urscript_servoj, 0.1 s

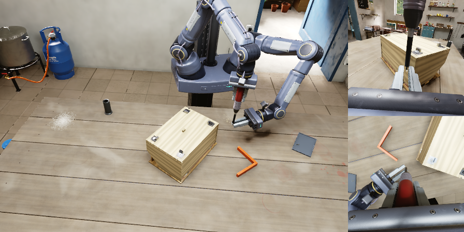R joints -56 44 -42 86 11 67 41, 469 -21 324, -1 0 -100, -42 -91 0, 31. L joints 20 68 12 97 67 54 19, 469 -9 158, 9 -98 -16, -100 -9 0, 9. Torso joints 590. Base. Camera 1309 -476 1033, -73 14 -67, 18 98 1
servoj([-0.9697, 0.7751, -0.7352, 1.4985, 0.1847, 1.1636, 0.7069]) # right
rq_move(182) # right
servoj([0.3491, 1.1937, 0.2163, 1.6970, 1.1761, 0.9381, 0.3286]) # left
rq_move(233) # left
set_torso([0.590])
set_base([0.000, 0.000, 0.0000])

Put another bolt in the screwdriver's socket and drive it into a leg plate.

servoj([-0.9692, 0.7764, -0.7342, 1.4953, 0.1857, 1.1641, 0.7080]) # right
rq_move(205) # right
servoj([0.3502, 1.1943, 0.2169, 1.6974, 1.1760, 0.9393, 0.3280]) # left
rq_move(219) # left
